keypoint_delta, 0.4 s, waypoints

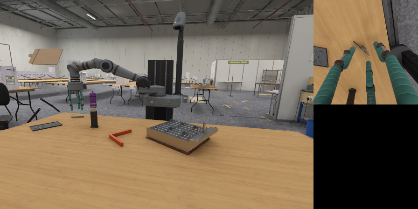R -594 256 1106, 1 100 0, -22 1 98, 62. Base. Camera 1086, 0 19 98, 100 -2 0

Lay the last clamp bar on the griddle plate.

R500519500499501500499500500
